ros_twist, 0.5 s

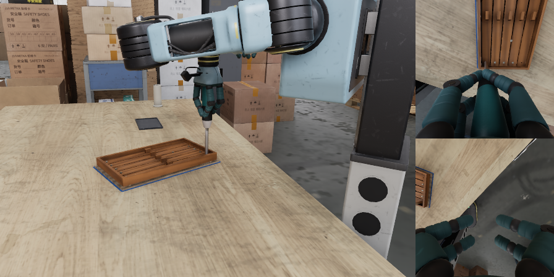R 394 -341 278, 0 0 -100, 1 -100 0, 30, tips 19 -23 109, 19 23 109, -19 23 109, -19 -23 109. L 359 -6 159, -1 -1 -100, 93 -36 -1, 0, tips 22 3 128, 19 -8 132, -19 0 128, -19 10 133. Base. Camera -132 851 411, 47 -82 -32, -86 -50 2

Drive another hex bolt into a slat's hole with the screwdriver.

right_twist: {linear: {x: 0.000, y: 0.000, z: 0.000}, angular: {x: 0.00, y: 0.00, z: 0.00}}
right_gripper: {position: 0.030}
right_thumb: {thumb_x: 0.000, thumb_y: 0.000, thumb_z: 0.000}
right_index: {index_x: 0.000, index_y: 0.000, index_z: 0.000}
right_middle: {middle_x: 0.000, middle_y: 0.000, middle_z: 0.000}
right_ring: {ring_x: 0.000, ring_y: 0.000, ring_z: 0.000}
left_twist: {linear: {x: 0.000, y: 0.000, z: 0.000}, angular: {x: 0.00, y: 0.00, z: 0.00}}
left_gripper: {position: 0.000}
left_thumb: {thumb_x: 0.000, thumb_y: 0.000, thumb_z: 0.000}
left_index: {index_x: 0.000, index_y: 0.000, index_z: 0.000}
left_middle: {middle_x: 0.000, middle_y: 0.000, middle_z: 0.000}
left_ring: {ring_x: 0.000, ring_y: 0.000, ring_z: 0.000}
cmd_vel: {linear: {x: 0.000, y: 0.000}, angular: {z: 0.000}}
